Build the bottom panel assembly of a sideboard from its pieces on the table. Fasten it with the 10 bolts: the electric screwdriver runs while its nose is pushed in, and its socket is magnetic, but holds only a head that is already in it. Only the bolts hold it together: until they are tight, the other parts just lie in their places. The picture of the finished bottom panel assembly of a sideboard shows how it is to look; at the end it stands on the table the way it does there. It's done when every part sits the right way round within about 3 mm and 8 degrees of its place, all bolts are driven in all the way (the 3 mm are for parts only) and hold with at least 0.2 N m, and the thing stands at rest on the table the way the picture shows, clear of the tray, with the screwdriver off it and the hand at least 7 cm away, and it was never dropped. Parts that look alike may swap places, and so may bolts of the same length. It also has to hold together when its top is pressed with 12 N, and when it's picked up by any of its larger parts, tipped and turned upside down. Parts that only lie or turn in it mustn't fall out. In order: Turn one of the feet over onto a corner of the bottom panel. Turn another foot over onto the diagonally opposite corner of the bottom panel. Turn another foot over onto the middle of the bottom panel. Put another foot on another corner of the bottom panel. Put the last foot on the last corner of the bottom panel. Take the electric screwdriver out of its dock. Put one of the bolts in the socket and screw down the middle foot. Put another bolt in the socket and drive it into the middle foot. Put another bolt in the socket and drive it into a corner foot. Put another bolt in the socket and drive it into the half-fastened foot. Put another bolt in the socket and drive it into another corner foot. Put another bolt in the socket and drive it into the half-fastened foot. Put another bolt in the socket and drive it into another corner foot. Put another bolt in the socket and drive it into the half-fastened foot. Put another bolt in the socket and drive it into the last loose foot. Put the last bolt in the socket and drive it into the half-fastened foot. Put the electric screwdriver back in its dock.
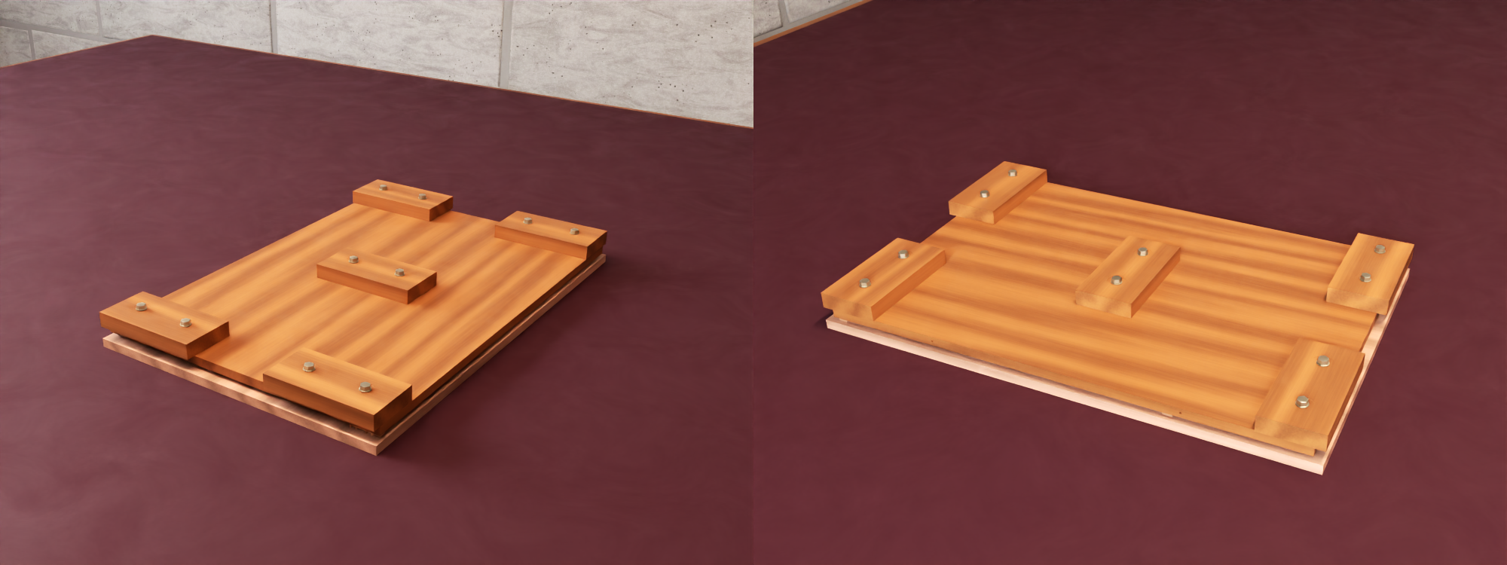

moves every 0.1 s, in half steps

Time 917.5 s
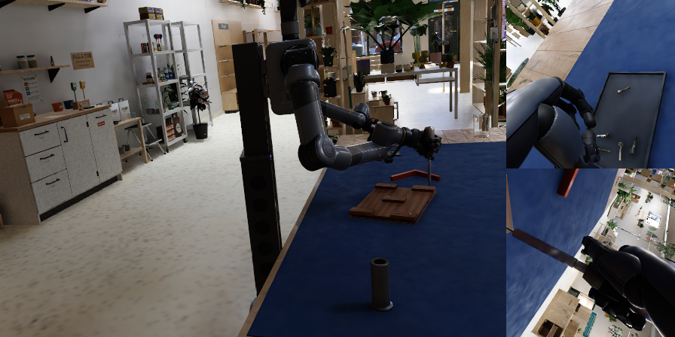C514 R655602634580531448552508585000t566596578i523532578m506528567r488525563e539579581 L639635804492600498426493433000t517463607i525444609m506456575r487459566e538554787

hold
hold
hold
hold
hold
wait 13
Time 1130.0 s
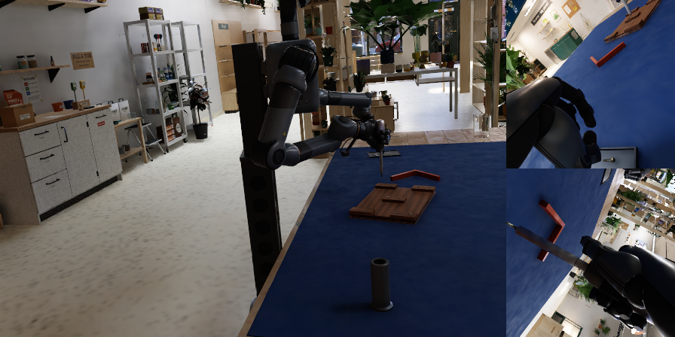C514 R620597659588529463536511593000t568595579i523531574m506527563r488525562e503579600 L636628791506597476464524590000t517464608i525444609m506456575r487460567e559556785

R495532498 L509528535509492514500
R497518499 L505524519507496508500
R499508498 L501516508
L501508502503500501500
L500504500
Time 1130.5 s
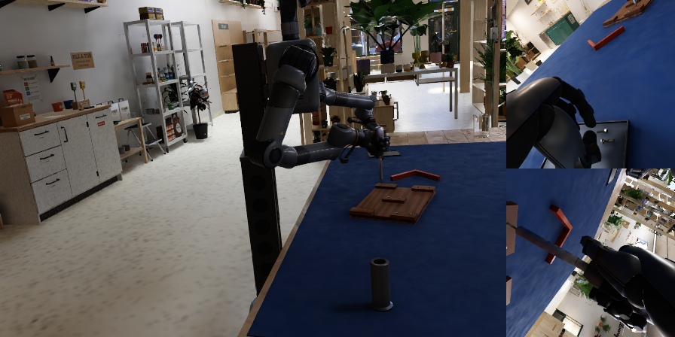C514 R619602659588528462537511592000t568595579i523531574m506527563r488525562e501579601 L637633796499598482459516590000t517464608i525444609m506456575r487460567e566555783

hold
R500500500
hold
hold
hold
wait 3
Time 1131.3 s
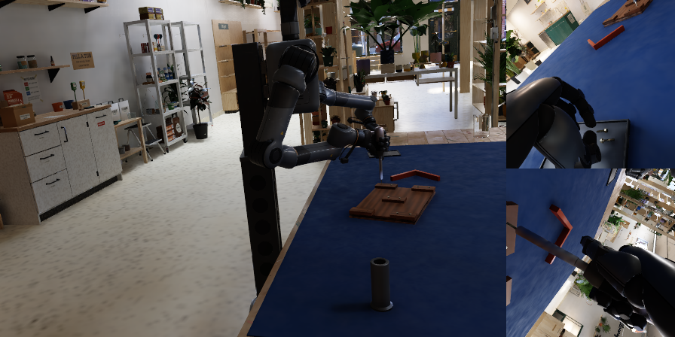C514 R619602659588528462537511592000t568595579i523531574m506527563r488525562e501579601 L637633796499598482459516590000t517464608i525444609m506456575r487460567e567555783

hold
hold
hold
hold
hold
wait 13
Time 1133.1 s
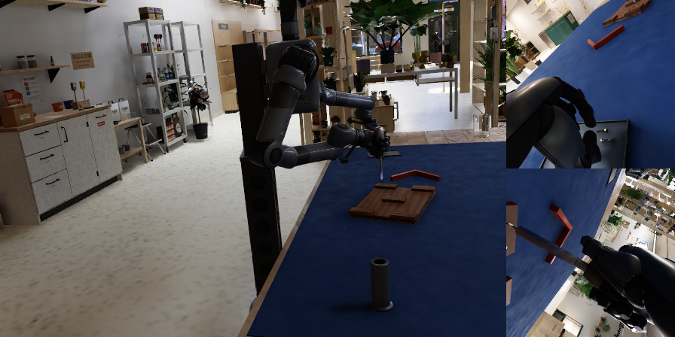C514 R619602659588528462537511592000t568595579i523531574m506527563r488525562e501579601 L637633796499598482459516590000t517464608i525444609m506456575r487460567e567555783

hold
hold
hold
hold
hold
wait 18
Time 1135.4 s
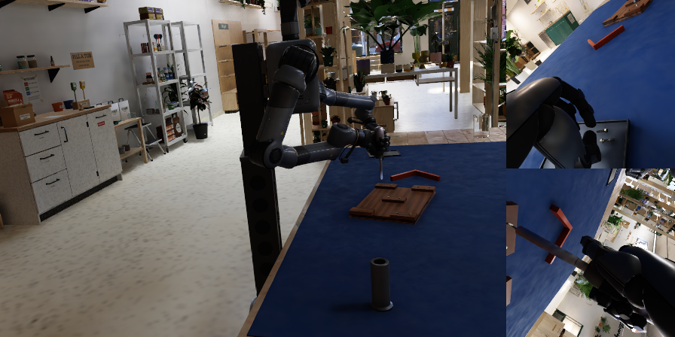C514 R619602659588528462537511592000t568595579i523531574m506527563r488525562e501579601 L637633796499598482459516590000t517464608i525444609m506456575r487460567e567555783

hold
hold
hold
hold
hold
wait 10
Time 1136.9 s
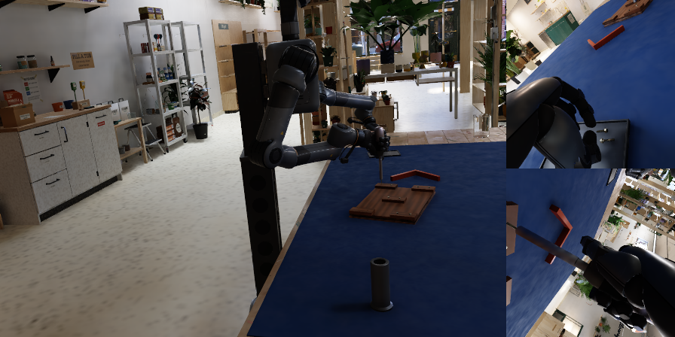C514 R619602659588528462537511592000t568595579i523531574m506527563r488525562e501579601 L637633796499598482459516590000t517464608i525444609m506456575r487460567e567555783

hold
hold
hold
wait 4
R498500501
R498502501
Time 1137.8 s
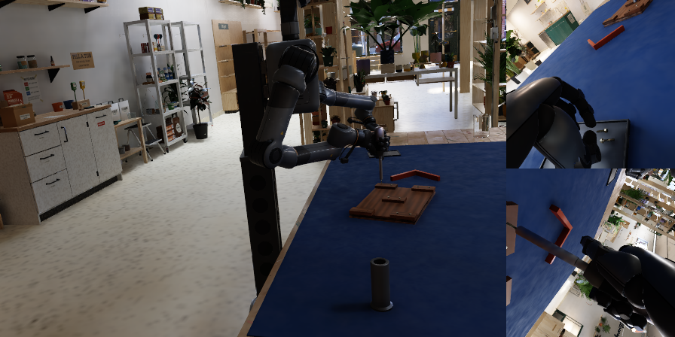C514 R619602659588528462537511592000t568595579i523531574m506527563r488525562e501579601 L637633796499598482459516590000t517464608i525444609m506456575r487460567e567555783

hold
hold
R497502499
hold
R498500501
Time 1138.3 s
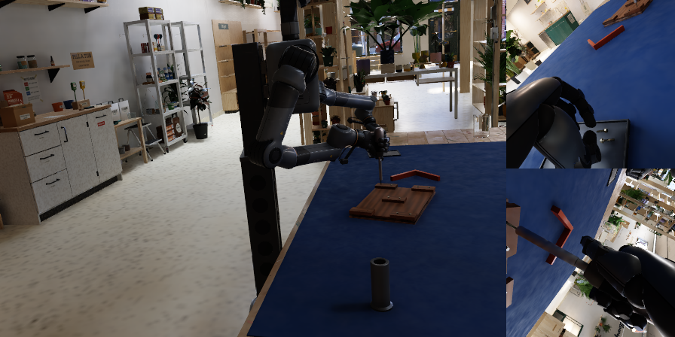C514 R619602659588528462537511592000t568595579i523531574m506527563r488525562e501578601 L637633796499598482459516590000t517464608i525444609m506456575r487460567e567555783

hold
R500500500
R500502500
hold
R498502501
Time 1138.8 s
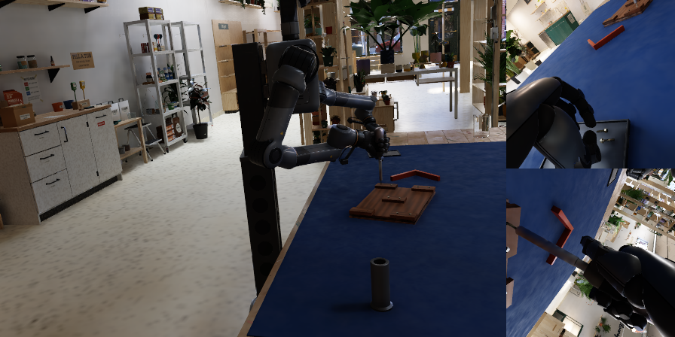C514 R619603659588528462537511592000t568595579i523531574m506527563r488525562e501579601 L637633796499598482459516590000t517464608i525444609m506456575r487460567e567555783

R498502501
R498506501
R498508501
R500508500
R500506500
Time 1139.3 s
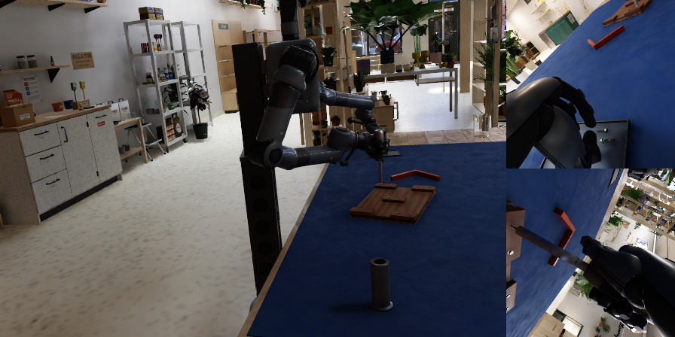C514 R619605659588528462537511592000t568595579i523531574m506527563r488525562e501579601 L637633796499598482459516590000t517464608i525444609m506456575r487460567e567555783

R498506501
R497508499
hold
R500498500
R500498500
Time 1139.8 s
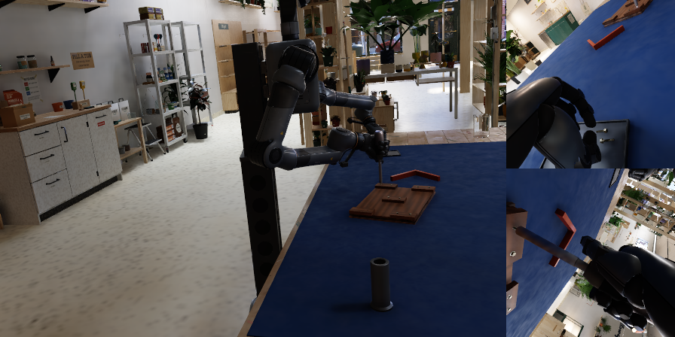C514 R619605659588528462537511592000t568595579i523531574m506527563r488525562e501579601 L637633796499598482459516590000t517464608i525444609m506456575r487460567e567555783

hold
hold
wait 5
R498500501
R498504501
R498508501
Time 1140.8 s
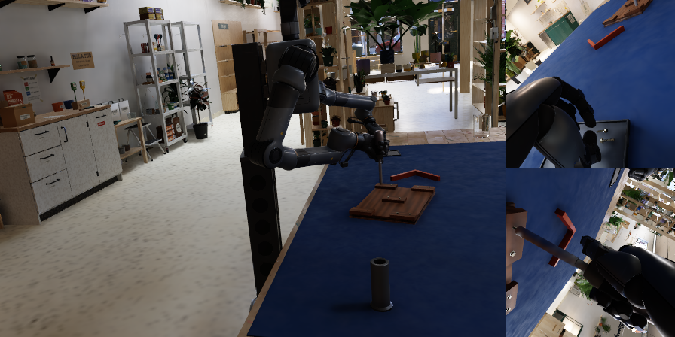C514 R619605659588528462537511592000t568595579i523531574m506527563r488525562e501579601 L637633796499598482459516590000t517464608i525444609m506456575r487460567e567555783

R497510499
hold
R500508500
hold
hold
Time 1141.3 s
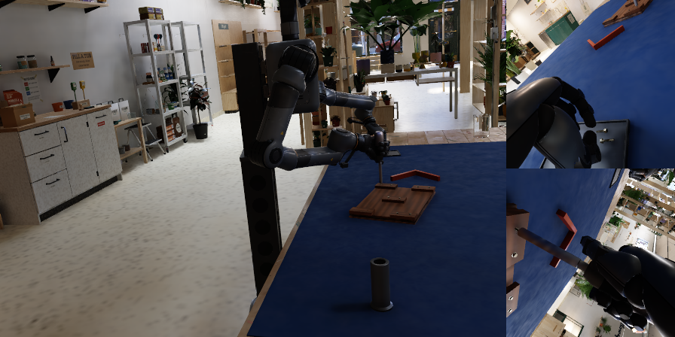C514 R619606659588528462537511592000t568595579i523531574m506527563r488525561e502579601 L637633796499598482459516590000t517464608i525444609m506456575r487460567e567555783

hold
hold
hold
hold
hold
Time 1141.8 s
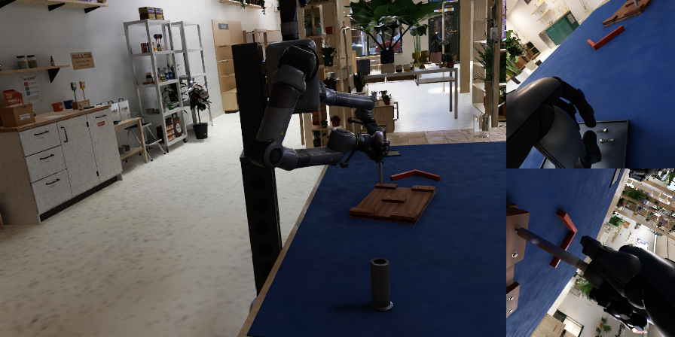C514 R619606659588528462537511592000t568595579i523531574m506527563r488525561e502579601 L637633796499598482459516590000t517464608i525444609m506456575r487460567e567555783

R498506501
R498508501
L499502498
L497506499
L497508499
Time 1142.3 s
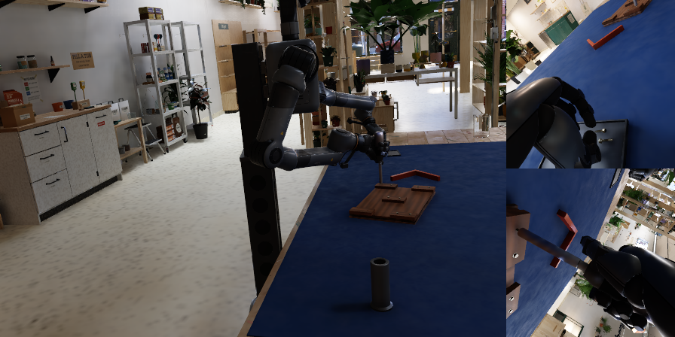C514 R619606659588528462537511592000t568595579i523531574m506527563r488525561e502579601 L637634796499598482459516590000t517464608i525444609m506456575r487460567e566556783

L497510499
L496510500
R497508499 L496510500
L496510500
L496510500
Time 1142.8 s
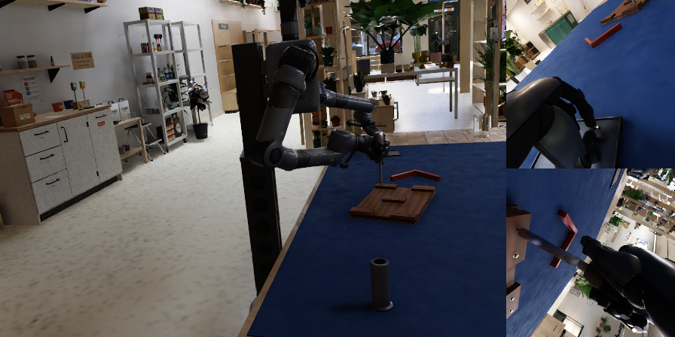C514 R619607659588528462537511592000t568595579i523531574m506527563r488525561e502579601 L636637796499598482459516590000t517464608i525444609m506456575r487460567e567557782

L496510500
L496510500
L495510498
R498508501 L495512498
L497510499
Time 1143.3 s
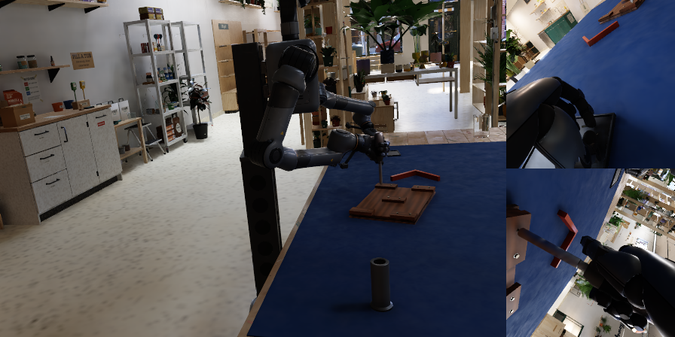C514 R619607659588528462537511592000t568595579i523531574m506527563r488525561e502579601 L634640795499598482459516590000t517464608i525444609m506456575r487460567e567557781

L500508500
L500508500
L500508500
L501506502
L501506502
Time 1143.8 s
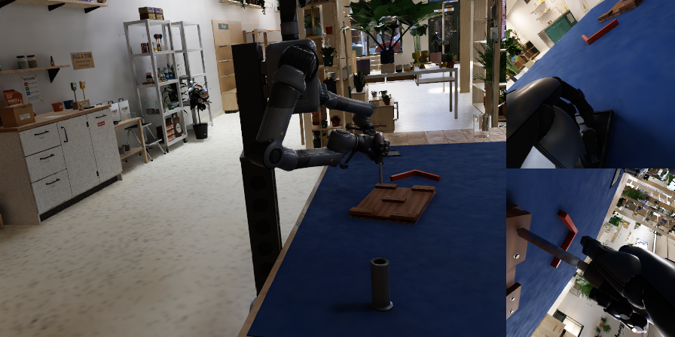C514 R619607659588528462537511592000t568595579i523531574m506527563r488525561e502579601 L635641796499598482459516590000t518463607i525444609m506456575r487460567e569558780

R500508500 L500500500
R500508500501500502500 Lt499501501
hold
hold
Lt499501501
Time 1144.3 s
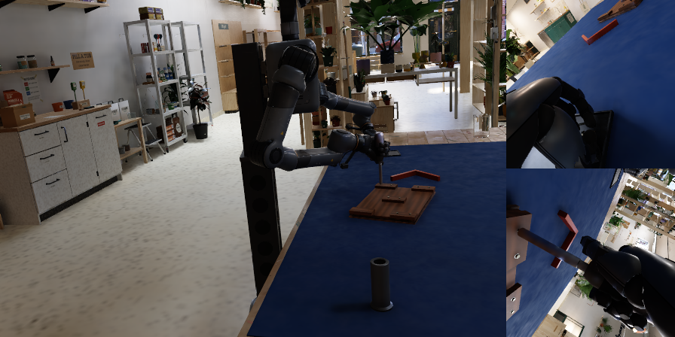C514 R619607659588529462537511592000t568595579i523531574m506527563r488525561e502579601 L634641795499598482459516590000t518463607i525444609m506456575r487460567e568558780

hold
hold
R498508501
hold
Lt500496500i500505500
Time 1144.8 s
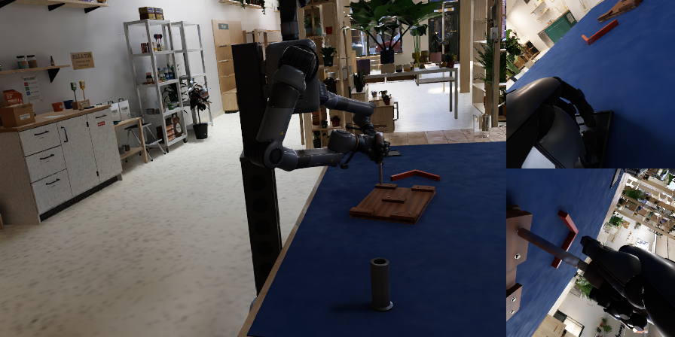C514 R619607659588529462537511592000t568595579i523531574m506527563r488525561e502579601 L634641795499598482459516590000t517463608i525444609m506456575r487460567e569558780

hold
R498508501 Lt500496500i500505500
Lt500499499i500502499
Lt501497498i500504497m500500498r500500498
R498508501 Lt501495497i500505496m500500497r500500497
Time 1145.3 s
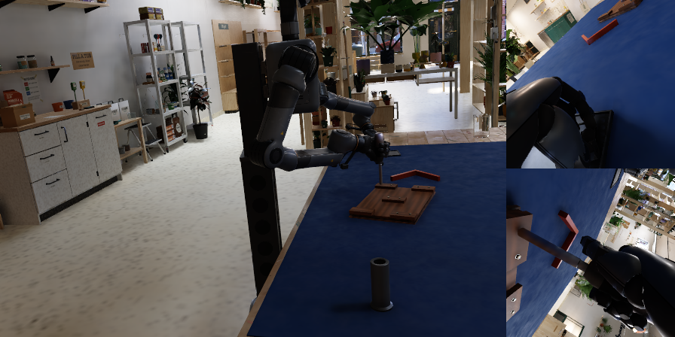C514 R619607659588529462537511592000t568595579i523531574m506527563r488525561e502579600 L634641795499598482459516590000t517460607i524448609m506456574r487460566e569558780

hold
Lt501497499i500503498m500500497r500500497
Lm500500497r500500497
R498508501 Lm500500497
Lm500500497r500499498
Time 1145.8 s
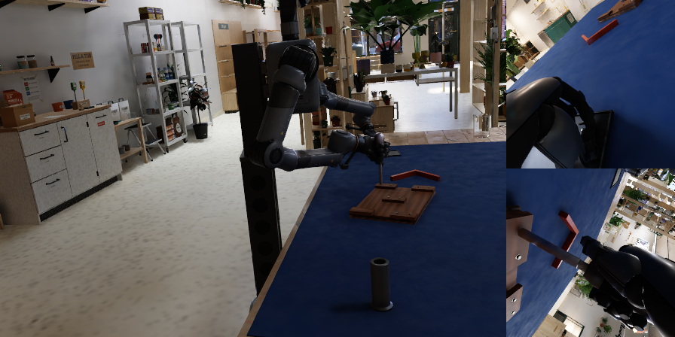C514 R619608659588529462537511592000t568595579i523531574m506527563r488525561e502579601 L635641795499598482459516590000t517459607i524448609m506456569r487460561e569558780

Le501510491
R498508501
L500502500
hold
hold
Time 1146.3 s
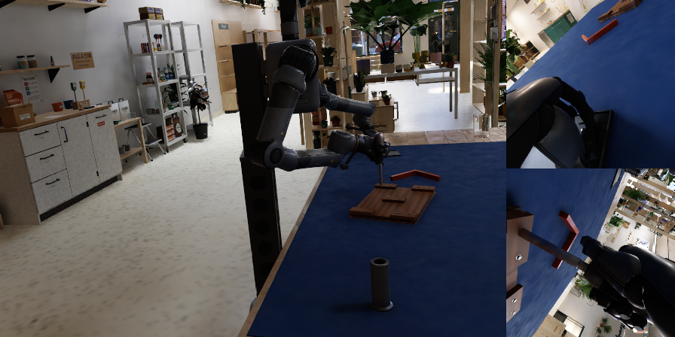C514 R619608659588529462537511592000t568595579i523531574m506527563r488525561e502579601 L635641796499598482459516590000t517459607i524448609m506456568r487459560e569559779

hold
hold
hold
hold
R498508501
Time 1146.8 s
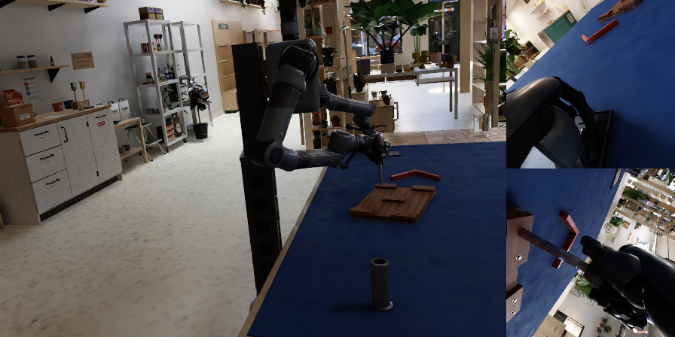C514 R619608659588529462537511592000t568595579i523531574m506527563r488525562e502579601 L635641796499598482459516590000t517459607i524448609m506456568r487459560e569559779

hold
hold
hold
hold
R498508501
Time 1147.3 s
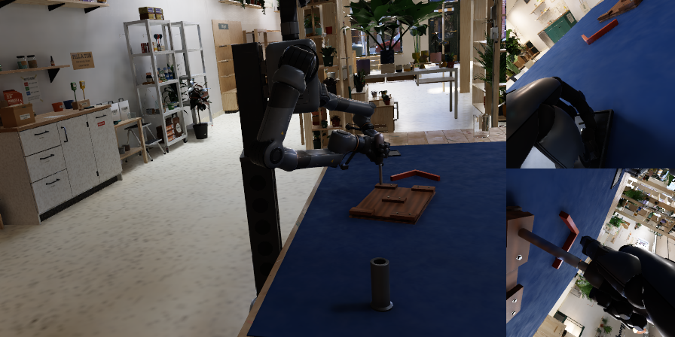C514 R619608659588529462536511592000t568595579i523531574m506527563r488525562e502579600 L635641796499598482459516590000t517459607i524448609m506456568r487459560e569559779

hold
hold
hold
hold
hold
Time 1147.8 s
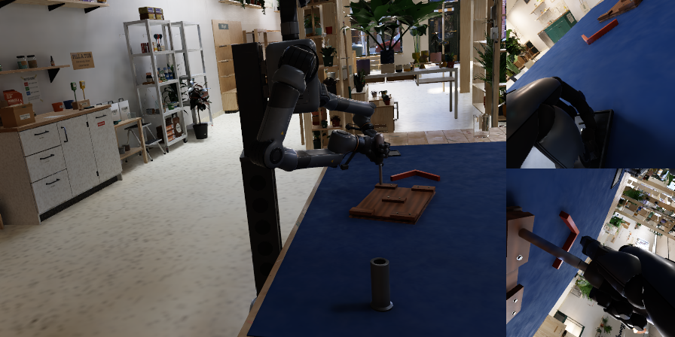C514 R619608659588529462537511592000t568595579i523531574m506527563r488525562e502579600 L635641796499598482459516590000t517459607i524448609m506456568r487459560e569559779

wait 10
L502498499
R496504501 L501494497
R496502501 L499488498
R496500501 L500482500
R498498505496500501500 L500476500
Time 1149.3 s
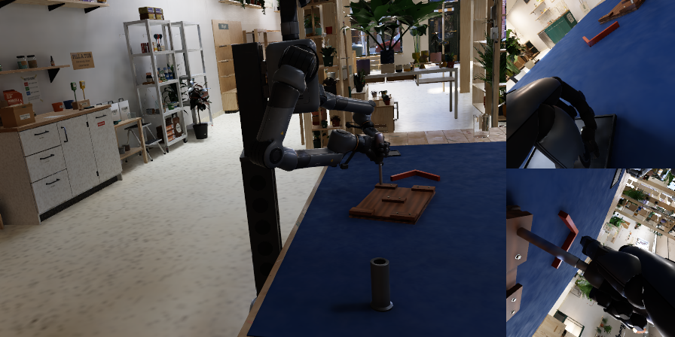C514 R619607659588529462537511592000t568595579i523531574m506527563r488525562e502579600 L635638795499598482459516590000t517459607i524448609m506456568r487459560e566559780

R500500511493500503500 L499472498
R503502518482500505500 L498478501
R506504526475500507500 L499484503
R507506529474500510500
R508508531474500510500e533518530
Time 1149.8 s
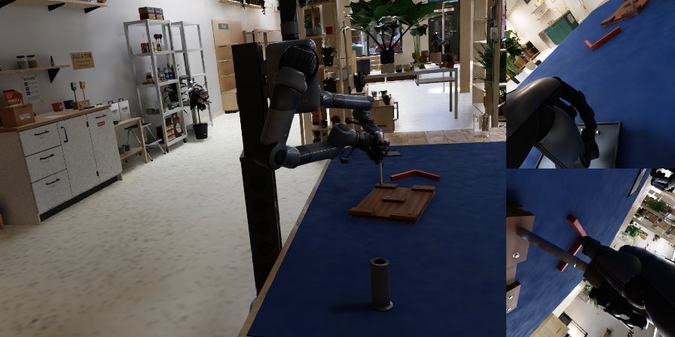C514 R621607665587526457535530589000t568595579i523531574m506527563r488525562e505581607 L634634795499598482459516590000t517459607i524448609m506456568r487459560e562558782

R508508531472500511500e546520519
R505510530474500510500e550518513
R506510526478500509500e544514513
R505506519483502506500e535510512 L500500500
R502500510491502504500e525508503
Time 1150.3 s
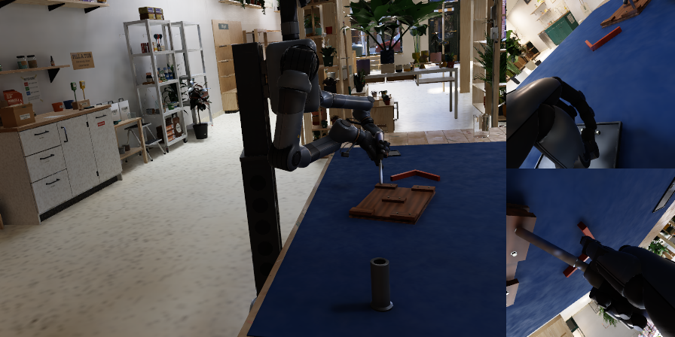C514 R622608671585521452533551580000t568595579i523531574m506527563r488525562e516586611 L635634795499598482459516590000t517459607i524448609m506456568r487459560e562558782

R500496504e519504493
R498490501e515502488
R497488499
R499490498e509502495
R499492498
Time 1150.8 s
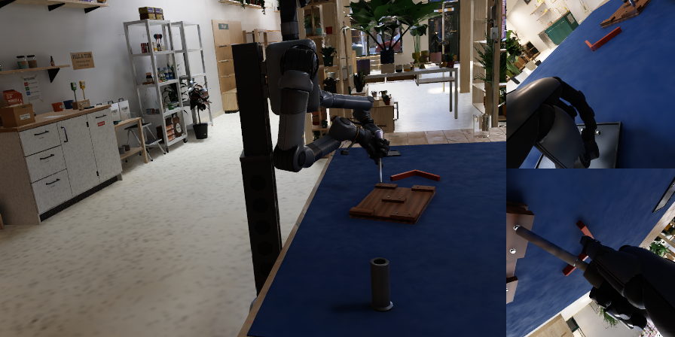C514 R622607671585521452533551579000t568595579i523531574m506527563r488525562e520586609 L635634795499598482459516590000t517459607i524448609m506456568r487459560e562558782

hold
hold
R500498500
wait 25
Lt502497498
hold
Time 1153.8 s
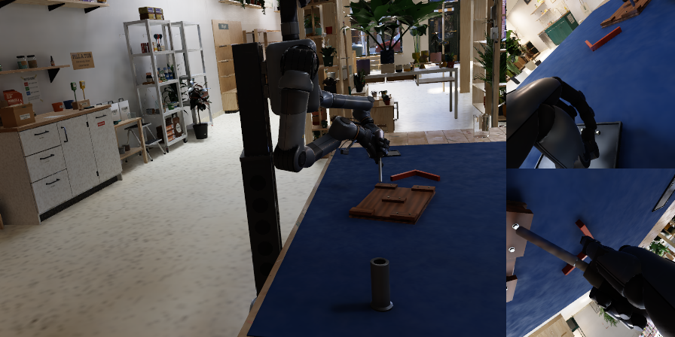C514 R622606671585521452533551580000t568595579i523531574m506527563r488525562e520586609 L635634795499598482459516590000t517459607i524448609m506456568r487459560e562558782

hold
Lt502497499
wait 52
Lt502497498
hold
hold
hold
hold
hold
hold
hold
hold
R500496500 L499498498
R500490500 L498496490499500496500
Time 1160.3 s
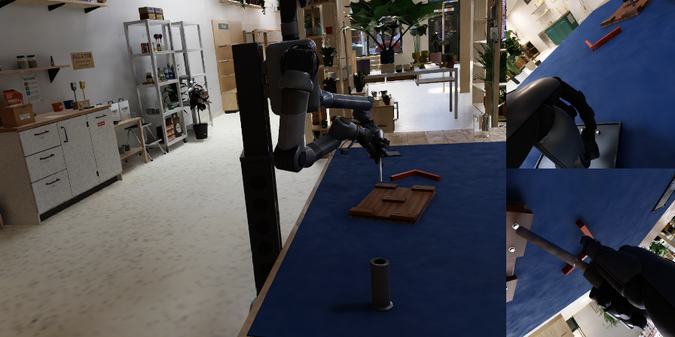C514 R622606671585521452533551579000t568595579i523531574m506527563r488525562e520586609 L635634795499598482459516590000t517459607i524448609m506456568r487459560e562558782

R504482500 L498490479495502491500
R510470505501498502500e526504494 L497484465492506486500
R523456509504496500500e552506484 L496476450490510478500
R538448515507492502500e575506482 L495470436486512473500
R553446521509490501500e594502483 L496466427485514472500
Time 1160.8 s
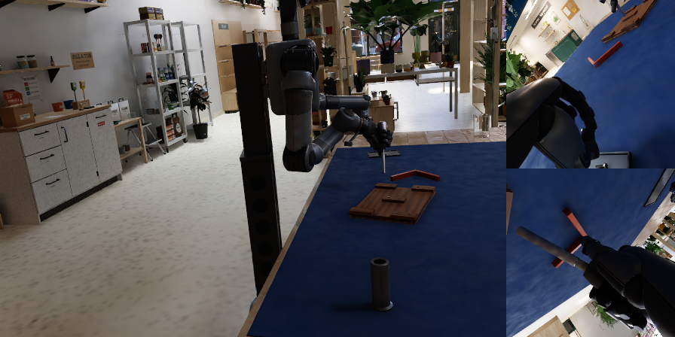C514 R627597673586522455530549582000t568595579i523531574m506527563r488525562e530587607 L634628784513596474469529590000t517459607i524448609m506456568r487459560e551561782

R570448527511488500500e606496487 L497466424484514470500
R582450531511486502500e610488492 L497466426482514469500
R584448530513484501500 L495466425482514470500
R578442530515482501500e584480500 L494464423482514470500
R566438533516482502500e587472488 L496464422482514470500
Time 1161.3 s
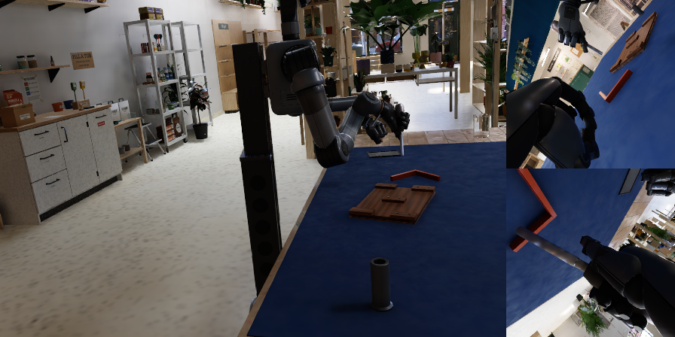C514 R648584682591526469519540590000t568595579i523531574m506527563r488525562e556584606 L634619763535584458491547588000t517459607i524448609m506456568r487459560e540567777

R554434535518480502500 L495464420482514470500
R540430536520478501500 L497468424484514470500
R522422535522476500500 L497468426483514468500
R499418532522474500500 L496466429482514469500e491520476
R481420529519476499500 L496466429482514470500
